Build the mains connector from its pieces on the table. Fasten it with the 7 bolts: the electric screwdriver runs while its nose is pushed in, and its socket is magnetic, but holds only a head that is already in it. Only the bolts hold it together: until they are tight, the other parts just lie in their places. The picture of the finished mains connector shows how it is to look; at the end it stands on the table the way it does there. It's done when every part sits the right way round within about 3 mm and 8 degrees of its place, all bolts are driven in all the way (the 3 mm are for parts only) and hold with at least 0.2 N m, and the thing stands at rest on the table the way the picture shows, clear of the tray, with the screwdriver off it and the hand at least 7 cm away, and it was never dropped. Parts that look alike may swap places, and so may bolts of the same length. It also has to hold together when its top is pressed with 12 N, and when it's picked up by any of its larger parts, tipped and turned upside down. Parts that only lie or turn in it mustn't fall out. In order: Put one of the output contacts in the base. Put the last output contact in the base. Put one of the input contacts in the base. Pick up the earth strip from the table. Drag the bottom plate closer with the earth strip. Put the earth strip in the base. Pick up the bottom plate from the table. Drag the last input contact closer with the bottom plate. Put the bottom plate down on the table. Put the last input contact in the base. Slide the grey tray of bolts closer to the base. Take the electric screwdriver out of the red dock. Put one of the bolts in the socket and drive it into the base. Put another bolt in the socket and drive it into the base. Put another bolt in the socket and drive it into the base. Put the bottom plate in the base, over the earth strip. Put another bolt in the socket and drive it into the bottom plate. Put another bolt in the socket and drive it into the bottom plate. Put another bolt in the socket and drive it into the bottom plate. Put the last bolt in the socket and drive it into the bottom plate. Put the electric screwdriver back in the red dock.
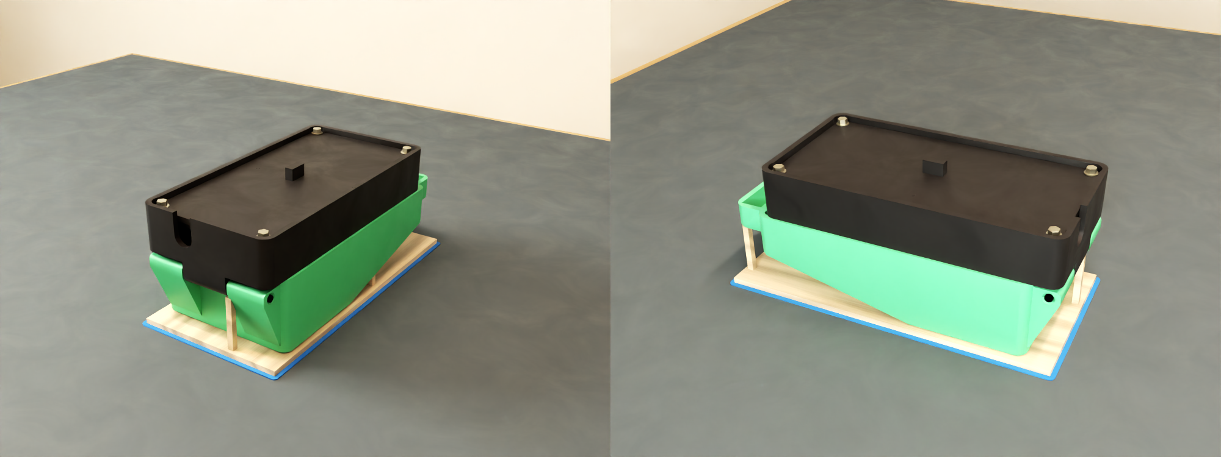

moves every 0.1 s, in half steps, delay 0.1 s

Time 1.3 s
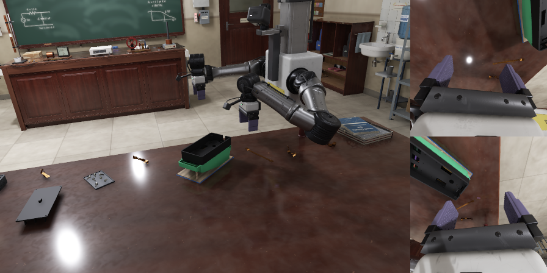C524 R482615646500600500477500597094e490603720 L534623557499600499476501597094e597612517

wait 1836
R500496500 L500496500
R500484500 L500484500e500484500
R500470500 L500470500e500468500
R500462500e500462500 L499462498e502460499
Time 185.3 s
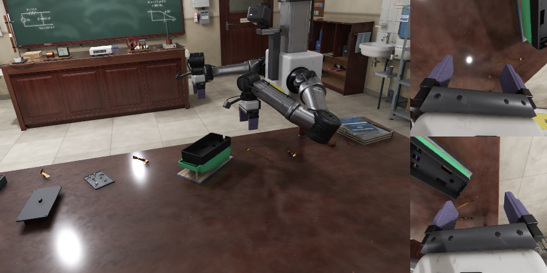C524 R482613646500600500477500597094e490602720 L535621557499600499476501597094e597611517

R500470500 L500470500e500468500
R500484500 L500484500
hold
hold
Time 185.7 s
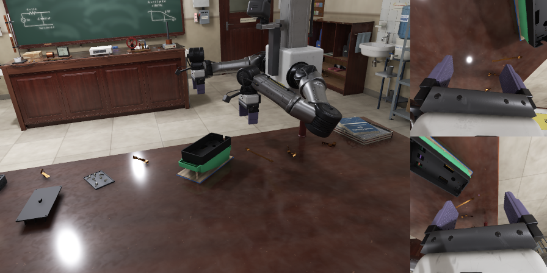C524 R482608646500600500477500597094e490595720 L534616557499600499476501597094e597605517

hold
L500500500
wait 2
B500500497
B500499490
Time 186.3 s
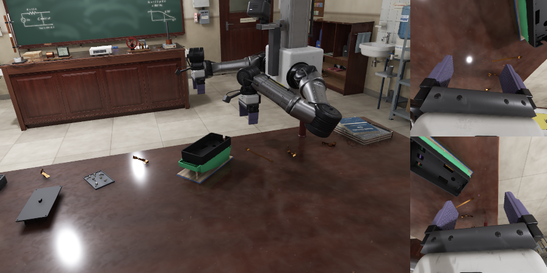C524 R482608646500600500477500597094e490596720 L534616557499600499476501597094e597605517

B500499482
B500498473
B500498465
B500497458
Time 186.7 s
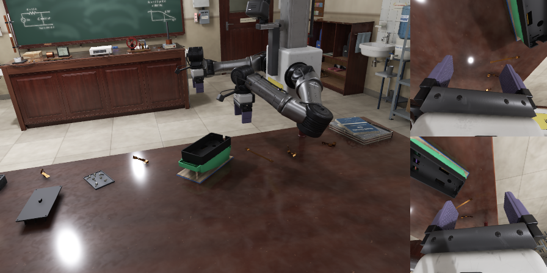C524 R481608656500600500484500599094e494596729 L526616563499600499484501599094e585605519

B500496451
B501496444
B501496438
B501495432
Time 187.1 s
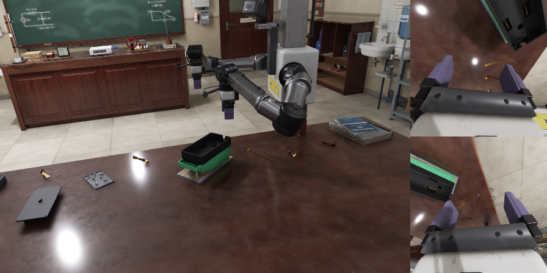C524 R480608679500600500500500600094e505596749 L509616579499600499500501600094e561605526

B501494428
B501494423
B502494420
B503495418
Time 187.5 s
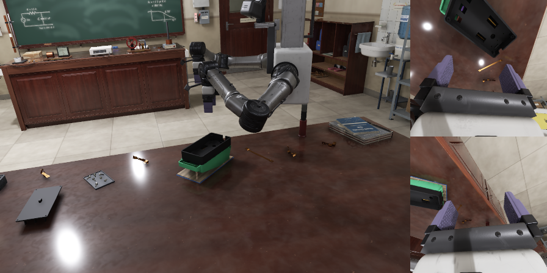C524 R483608705500600500520500598094e518596766 L493616602499600499519501598094e537605538

B503494417
B503494416
B504494416
B504495416
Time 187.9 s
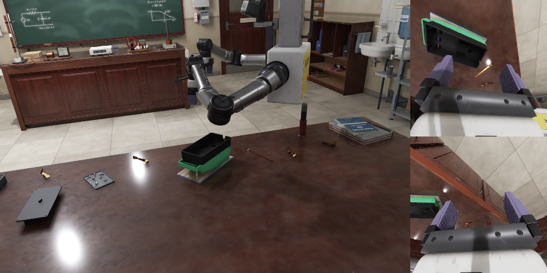C524 R494608737500600500543500590094e543596787 L478616634499600500543501590094e506605561

B504495417
B504496420
B505496424
B504497429
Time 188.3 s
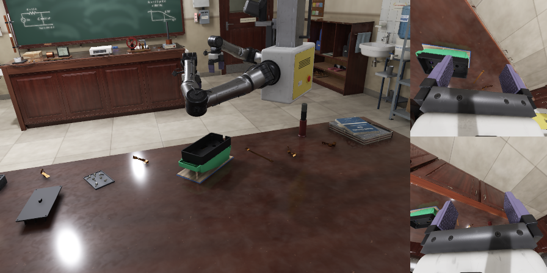C524 R514608767500600500566500575094e579596804 L471616673499600500565501576094e475605599

B504497434
B504497439
B504498444
B503499451
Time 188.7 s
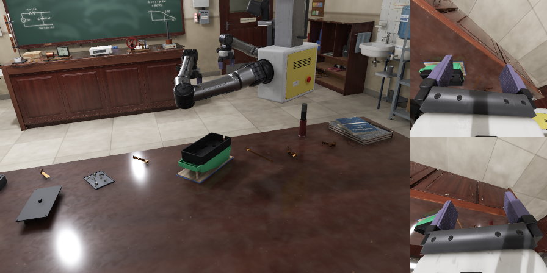C524 R531608785500600500579500562094e601596808 L472616700499600500578501562094e462605626

B502499459
B502499467
B502499475
B501499483
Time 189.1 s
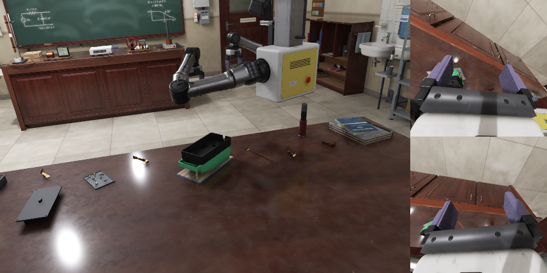C524 R542608792500600500585500553094e615596809 L474616714499600501584501554094e457605642

B500500491
hold
hold
hold
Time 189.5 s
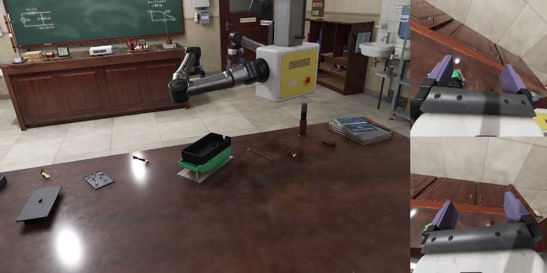C524 R544608793500600500585500552094e617596809 L475616716499600501585501553094e457605645

hold
hold
hold
hold
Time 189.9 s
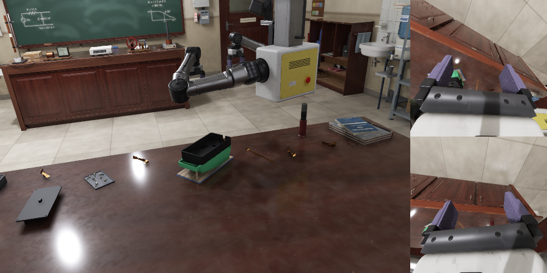C524 R544608793500600500585500552094e616596809 L475616716499600501585501553094e457605644

hold
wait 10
L495502496
L487510485500498500500e503480469
L473520469499496503496
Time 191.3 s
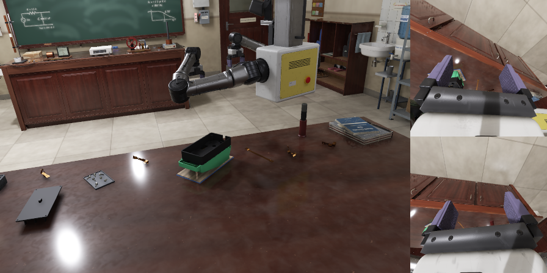C524 R544608793500600500585500552094e616596809 L474616715499600501585501553094e457605644

L457528448500494504500
L446536436500492504493
L438542429500492504500
L434544427500492504496
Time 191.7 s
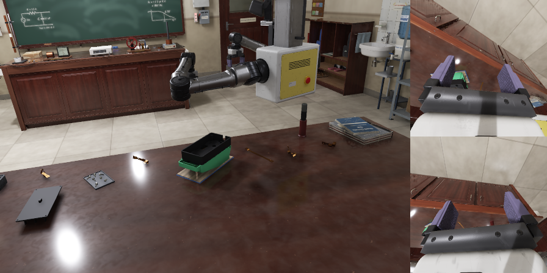C524 R544608793500600500585500552094e616596809 L465623704496600500582503557087e460597628

L434544427500492504500
L436544426500490504497
L437544428501490506500
L436544426499492507497
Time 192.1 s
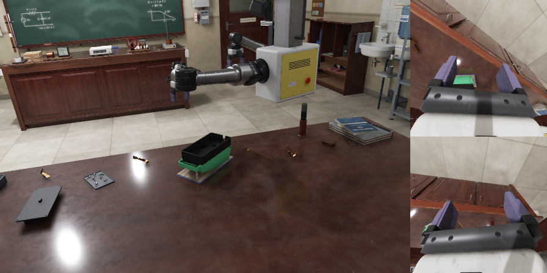C524 R544608793500600500585500552094e616596809 L449634686492600500578506562080e471579608

L435544424498492505500
L435544424500490504497
L436544426500490504500
L437544425498492505496
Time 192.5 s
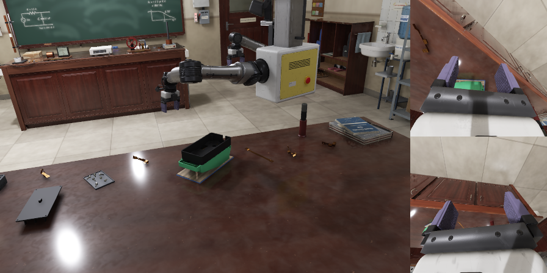C524 R544608793500600500585500552094e616596809 L437642672489599499574509566074e476573603

L438544427499492507500e509496488
L439542429501490506497
L438542429500490504500
L437546428498492505497
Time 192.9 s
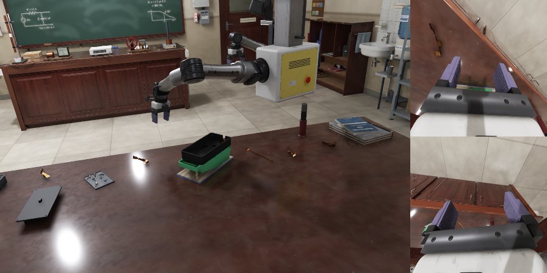C524 R544608793500600500585500552094e616595809 L424652656486599498570512571067e478571601

L434546427498492505500
L436546426500490504497
L437544428501490506500
L435542429499492507497
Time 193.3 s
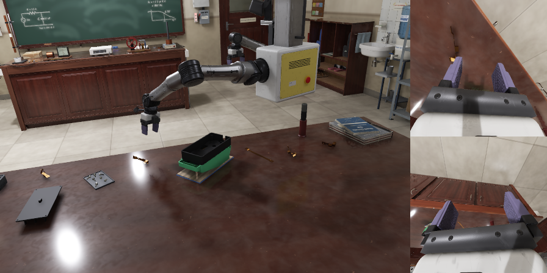C524 R544608793500600500585500552094e617596809 L408663638483598496564514576061e475575603

L437544432498492505500
L445548439500492504500
L458550453500494504500
L471548468499496503500
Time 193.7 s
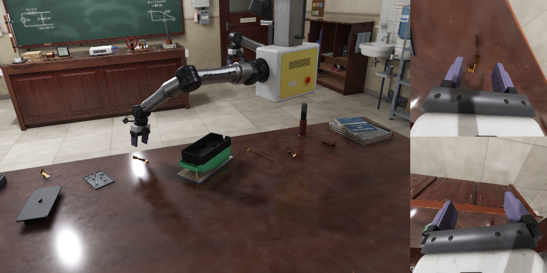C524 R544608793500600500585500552094e617596809 L398671626480598495560516578058e472581605

L486538487
L497526499500498500503
hold
hold
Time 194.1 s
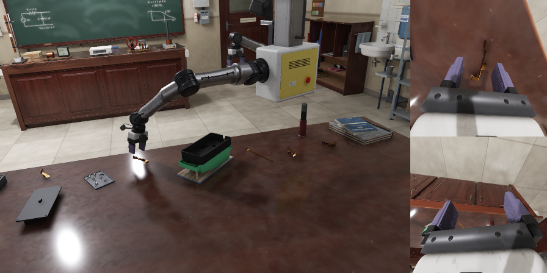C524 R544608793500600500585500552094e616596809 L395678623480598494559517579058e469587609

L500500500
L500500500500500500497
hold
hold
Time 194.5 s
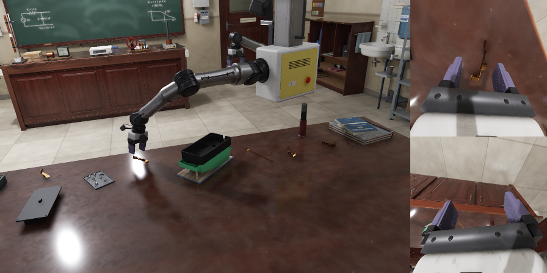C524 R544608793500600500585500552094e616596809 L395678623480598494559517579061e469587609

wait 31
L500500500500500500494
L496502505
L490506510500500500480
L478514519
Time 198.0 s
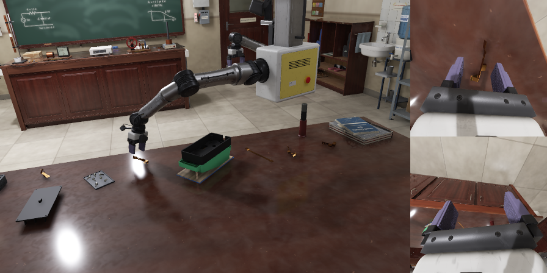C524 R544608793500600500585500552094e616596809 L395679624480598494558517579055e469587609

L470520528501500502474
L468524529
L471528526500500500486
L478530517
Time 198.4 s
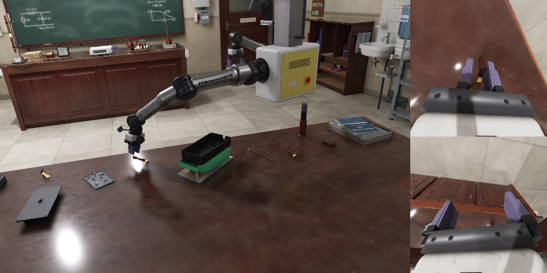C524 R544608793500600500585500552094e616596809 L388684629480598495558517579019e465596616

L486532508
L493528499
L495518496
L496508497
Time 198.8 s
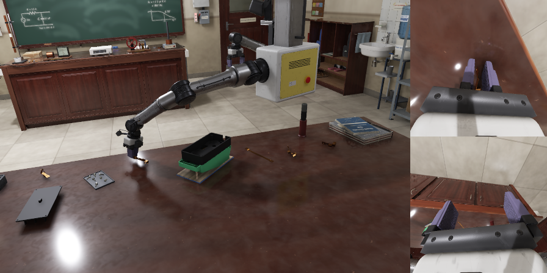C524 R544608793500600500585500552094e616596809 L386690630480598495558517579019e464602621

hold
hold
L501500502500498500482
hold
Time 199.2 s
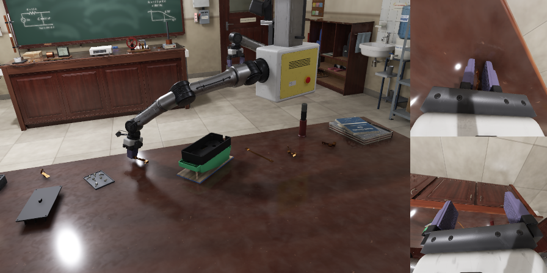C524 R544608793500600500585500552094e616596809 L385690630480598494558517580019e464602621

L500500500
hold
hold
hold
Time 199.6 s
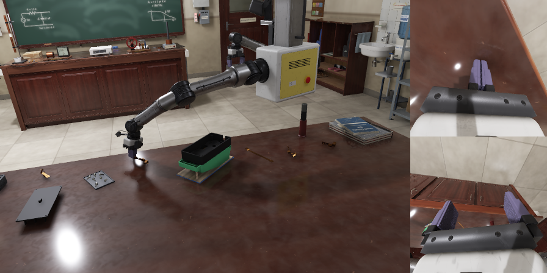C524 R544608793500600500585500552094e616596809 L385690630480598494558517580000e464602621

hold
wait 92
L500492500
L500482500
L500468500
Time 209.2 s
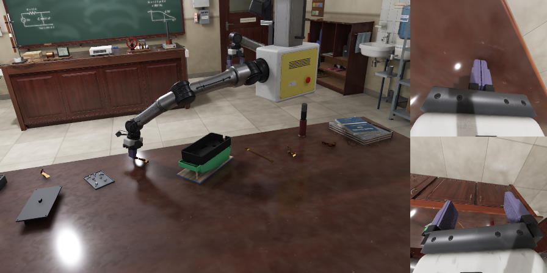C524 R544608793500600500585500552094e616596809 L386689630480598494558517580000e464602621

L500458500
L500450500
L500448500
L500458500
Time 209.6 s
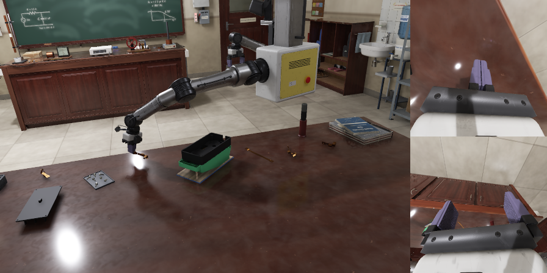C524 R544608793500600500585500552094e616596809 L386681630479598494558517580000e465596617

L500474500
L500488500
L500496500
hold
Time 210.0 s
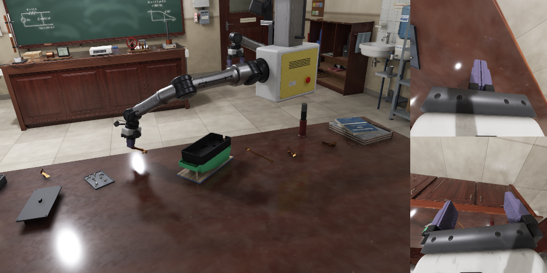C524 R544608793500600500585500552094e616596809 L386675630479598494558517580000e466593615

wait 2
B500500501
B497501506
B492503514
B486505524
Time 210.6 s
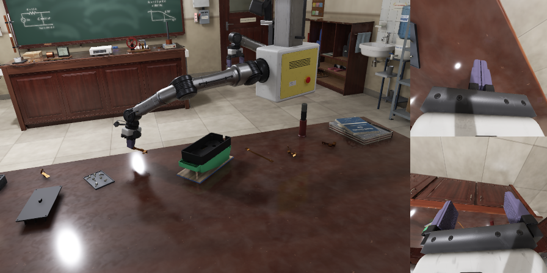C524 R543608792500600500585500553094e616596809 L386675628480598494557517581000e466593614

B480507535
B475509544
B470512552
B466515559
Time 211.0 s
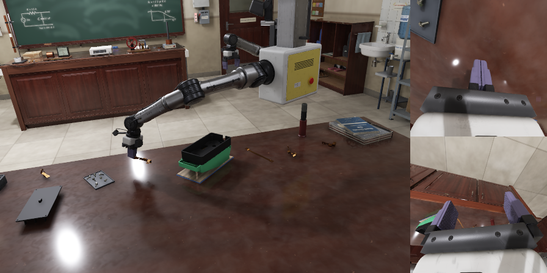C524 R533608775500600500578500562094e605596801 L396675594480598492548517586000e475593593

B462518566
B459522572
B458527576
B457530579
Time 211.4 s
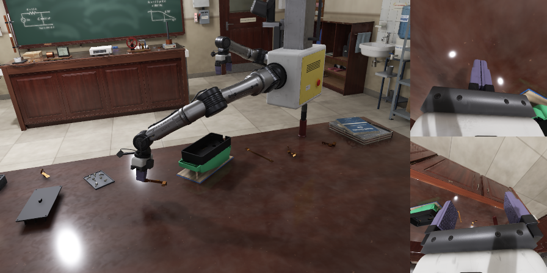C524 R518608741500600500565500576094e585596782 L420675536482598488529517594000e497593552

B458533581
B460536582
B462538583
B465540581
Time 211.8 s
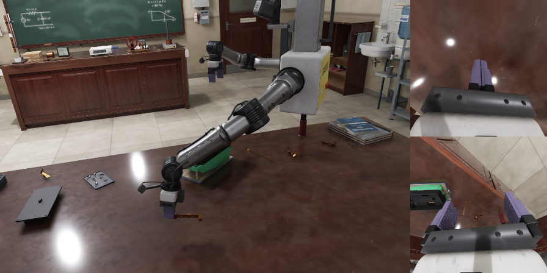C524 R504608687500600500542500591094e555596741 L464675464486598484503517599000e540593496

B469540577
B473539573
B477537568
B482534562
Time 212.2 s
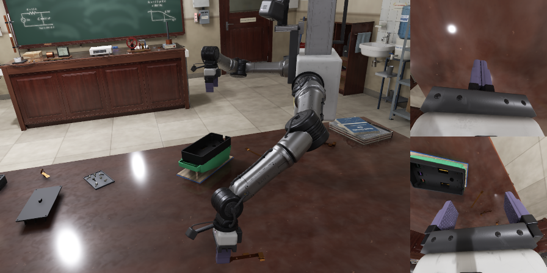C524 R499608646500600500523500597094e541596713 L504674419489598481484517597000e567593469

B486530555
B489526547
B492521537
B495516528
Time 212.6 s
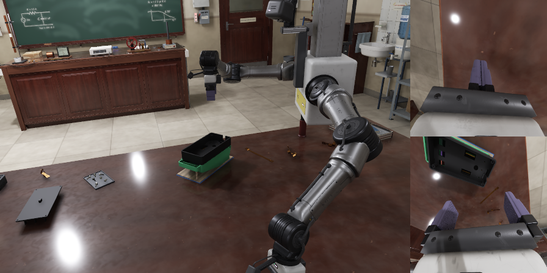C524 R498608614500600500508500600094e529596685 L538674390492598480469517594000e595593448

B497510519
B498505509
hold
hold
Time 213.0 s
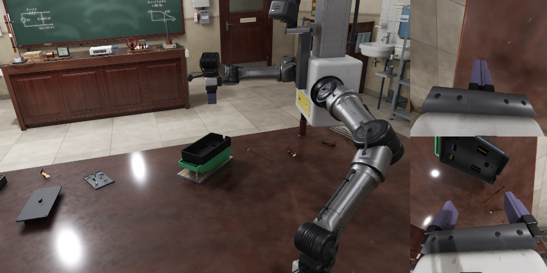C524 R498608604500600500503500600094e525596674 L549674382493598480464517592000e605593442

hold
hold
hold
hold
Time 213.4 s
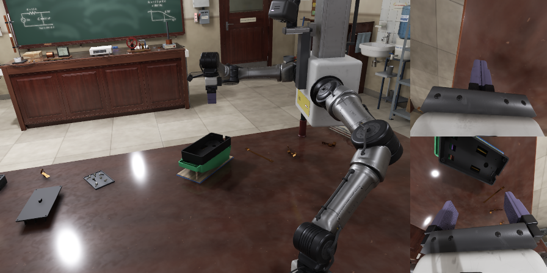C524 R498608605500600500503500600094e525596674 L548674383494598480465517592000e605593442

hold
hold
hold
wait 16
R500502500497500499500 L498498508
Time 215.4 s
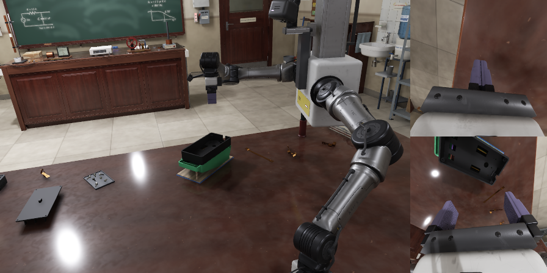C524 R498608605500600500503500600094e525596674 L548675383494598480465517592000e605593442

R503504501495498498500e501498511 L497496523
R507508501491498496496e506494522 L492492548503500501500e520478498
R511510503485498497500e509496532 L489488575504498500500
R511512503479496496494e513496539 L486482593504498500500
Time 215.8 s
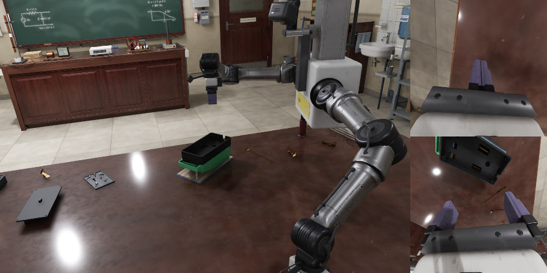C524 R499609605502600496502504600094e525596676 L547674388493598480465516592000e608591441

R513522502478494494504e514504541 L483486606506500499500e525470500
R514516501477494492490 L483482606507500501500
R514518501477496492500e513526532 L481486609507498501500
R513514499476496493500 L482480607506498499500
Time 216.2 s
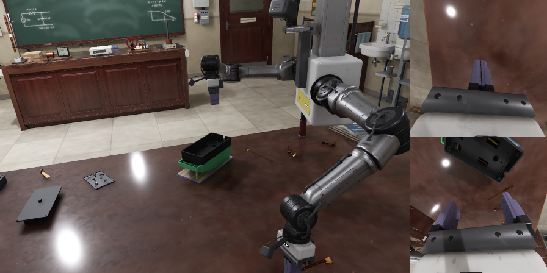C524 R502612605506598481499519598084e528597684 L544670409493598484464513592000e613584442

R512516500476496495500 L480482607506500499500
R513516502478494494495 L480482607507500501500
R513516502478494494500 L482482607507498501500
R514518501476496493497 L482482607506498499500
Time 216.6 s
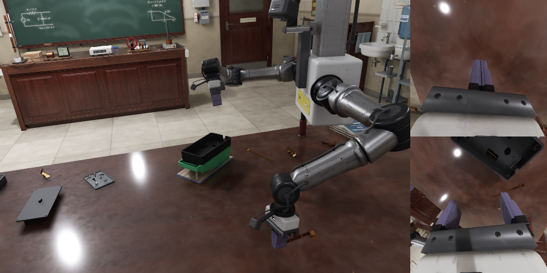C524 R505615605511593465497536593079e531603690 L539666432492599487463509592000e615581442

R514516501476496493500 L483482608506498499500
R513516502477494492497 L483482608507500501500
R513516502477494492500 L481482609507500501500
R513516499478496494497 L480482607506498499500
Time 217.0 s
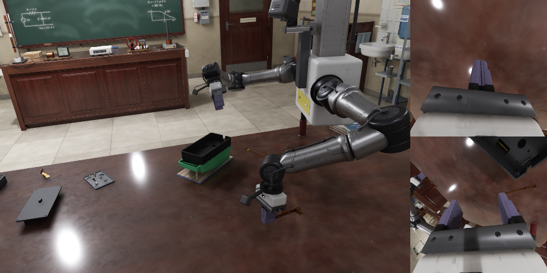C524 R507619605518585450496551586073e535612694 L536662455492599491462505592000e612583442

R513516502476496495500 L482482607506498499500
R513516502476494495497 L481482605507500501500
R513516502477494492500 L482484607507500501500
R513514502477496492497 L482484607506500499500
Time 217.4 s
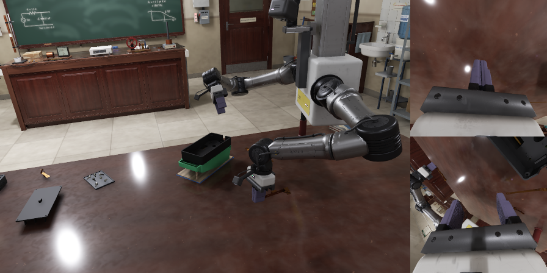C524 R510622606523574437496566575067e540620698 L531658477492600496461501592000e604590442

R514514504478496494500 L481480605506498499500
R515516503476494495497 L482480607506498499500
R515514503476494493500 L483480606507500501500
R514514504477496492497 L482482607507500501500
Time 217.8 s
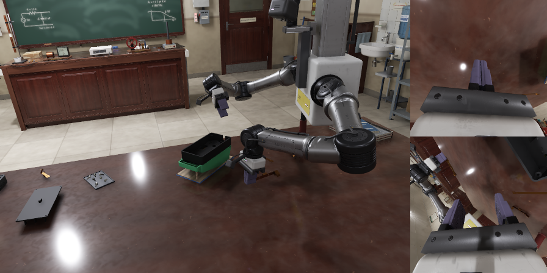C524 R513625606529561427497577563061e545628700 L528654500492600500459497591000e591600445

R514514504478496494500 L482482607
R513516502478494494500 L481482609504498500500
R513514502476494493500 L483482608506498499500
R514514504476496493495 L482482607507500501500
